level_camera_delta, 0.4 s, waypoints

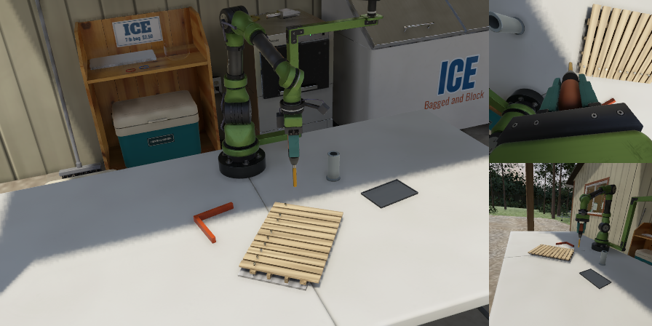R 93 666 1253, 0 100 0, -5 0 -100, 33. Camera 1622, -4 49 87, 100 8 0

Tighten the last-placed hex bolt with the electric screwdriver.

R471522470500536501467
